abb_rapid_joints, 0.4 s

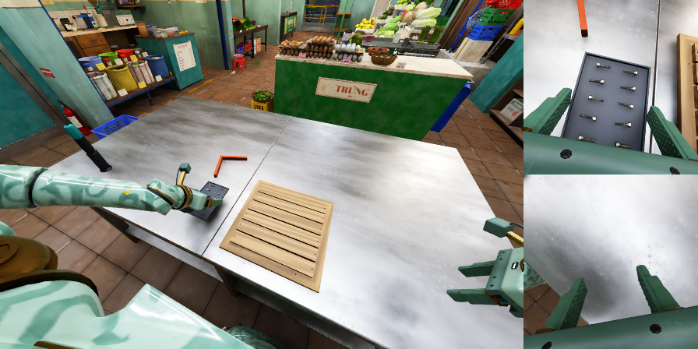R joints 25 51 -8 121 117 -135 25, 421 -324 133, 10 18 -98, 87 -50 0, 64. L joints 55 83 -85 129 29 -55 94, 434 363 60, 64 0 -77, 0 -100 0, 96. Torso joints 284. Base. Head 23 46. Camera 163 33 561, 64 28 -71, 40 -92 0
T_ROB_R: MoveAbsJ [25.4,50.5,-7.8,120.8,117.0,-135.4,24.7], vmax, fine, tool0;
T_ROB_R: g_MoveTo 64.3;
T_ROB_L: MoveAbsJ [55.5,83.4,-85.4,129.3,29.1,-54.8,93.7], vmax, fine, tool0;
T_ROB_L: g_MoveTo 95.8;
Set_torso [284.5];
Set_base [0.0,0.0,0.0];
Set_head [23.3,45.5];

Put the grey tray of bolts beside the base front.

T_ROB_R: MoveAbsJ [25.2,50.5,-7.7,120.9,116.9,-135.4,24.6], vmax, fine, tool0;
T_ROB_L: MoveAbsJ [54.6,83.0,-85.7,128.9,27.2,-54.6,95.0], vmax, fine, tool0;
T_ROB_L: g_MoveTo 85.7;
Set_base [0.0,-0.1,0.0];
